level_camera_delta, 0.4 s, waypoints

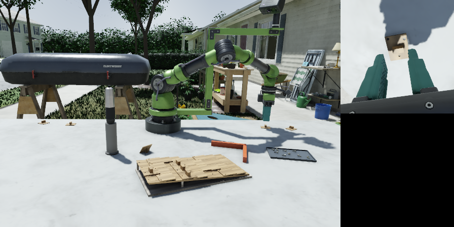R 471 308 1191, 0 100 0, -24 0 -97, 32. Camera 359, 0 24 97, 100 -1 0

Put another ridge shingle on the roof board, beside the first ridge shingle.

R496531499
